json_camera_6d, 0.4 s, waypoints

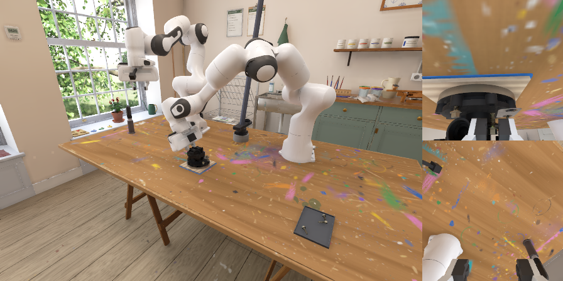R -376 -280 1078, 0 93 37, -100 0 -2, 47. L -96 52 1045, 45 89 8, 57 -35 74, 11. Camera 1252, 0 -93 -37
{"right": {"position": [-0.376, -0.280, 1.078], "rotation": [0.019, 0.372, -0.928, -1.000, 0.004, -0.019], "gripper": 0.047}, "left": {"position": [-0.096, 0.052, 1.045], "rotation": [-0.685, 0.289, 0.669, 0.573, -0.352, 0.740], "gripper": 0.011}}

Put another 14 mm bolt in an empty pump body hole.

{"right": {"position": [-0.376, -0.280, 1.078], "rotation": [0.020, 0.372, -0.928, -1.000, 0.004, -0.019], "gripper": 0.047}, "left": {"position": [-0.096, 0.056, 1.047], "rotation": [-0.686, 0.289, 0.668, 0.573, -0.351, 0.741], "gripper": 0.000}}
